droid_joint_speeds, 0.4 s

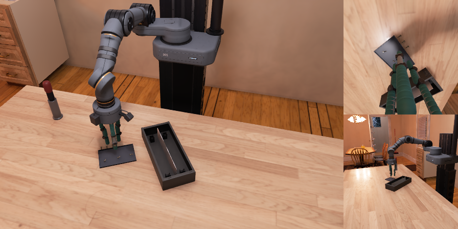R joints 78 -81 67 61 -16 60 40, 575 -125 62, 0 0 -100, -80 -60 0, 38. Torso joints 780. Base. Camera 1294 323 886, -74 -21 -64, -27 96 -1

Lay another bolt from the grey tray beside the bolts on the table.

[-0.31, 0.26, -0.01, 0.01, 0.01, -0.01, -1.52, 0.70, 0.001, 0.000, 0.000, 0.000]
